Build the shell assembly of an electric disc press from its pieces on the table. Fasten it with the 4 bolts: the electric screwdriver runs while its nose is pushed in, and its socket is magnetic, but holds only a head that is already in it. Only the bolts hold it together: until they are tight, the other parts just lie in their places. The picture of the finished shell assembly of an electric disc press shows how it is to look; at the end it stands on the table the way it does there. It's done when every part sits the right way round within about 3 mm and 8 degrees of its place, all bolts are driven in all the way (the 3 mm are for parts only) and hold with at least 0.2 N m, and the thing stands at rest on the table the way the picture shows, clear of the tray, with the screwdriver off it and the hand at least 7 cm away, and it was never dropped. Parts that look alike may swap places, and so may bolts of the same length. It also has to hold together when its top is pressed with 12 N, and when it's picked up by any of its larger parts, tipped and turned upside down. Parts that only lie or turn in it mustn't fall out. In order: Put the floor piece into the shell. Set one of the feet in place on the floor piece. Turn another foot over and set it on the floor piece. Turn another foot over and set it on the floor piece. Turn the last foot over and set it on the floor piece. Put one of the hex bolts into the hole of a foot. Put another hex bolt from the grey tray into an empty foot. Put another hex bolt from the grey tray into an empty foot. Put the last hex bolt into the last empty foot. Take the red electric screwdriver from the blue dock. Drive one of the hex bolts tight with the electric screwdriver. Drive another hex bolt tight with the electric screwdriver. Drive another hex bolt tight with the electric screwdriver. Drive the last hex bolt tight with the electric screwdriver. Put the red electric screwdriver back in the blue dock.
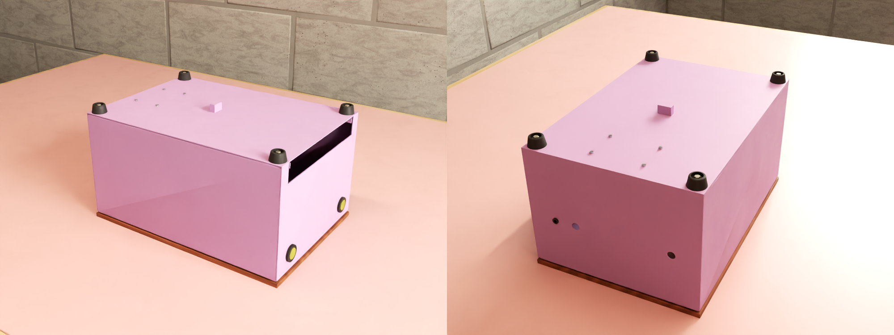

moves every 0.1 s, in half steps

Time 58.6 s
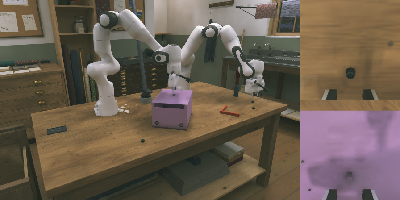C518 R537599591500600500471500404036e440486618 L705636660500600500413500450036e622508684

L500514500
L498526502
L498534502
L498536502
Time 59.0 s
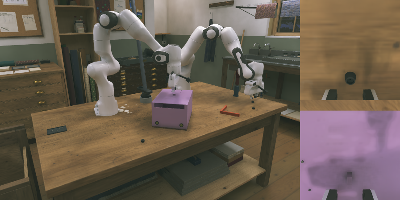C518 R537599591500600500471500404036e440486618 L705641660500600500413500450036e624510683

L500532500
L500522500
L500516500
L500508500
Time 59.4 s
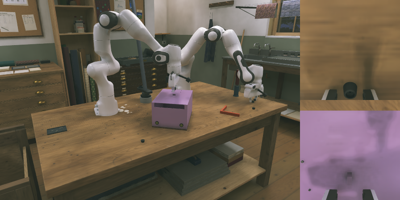C518 R537599591500600500471500404036e440486618 L705647660500600500413500450036e627514682

hold
hold
L500500500500500500496
hold
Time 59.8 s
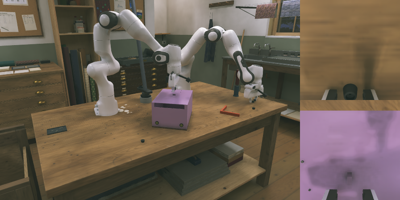C518 R537599591500600500471500404036e440486618 L705647660500600500413500450033e627514682

L500500500500500500496
hold
L500500500500500500496
hold
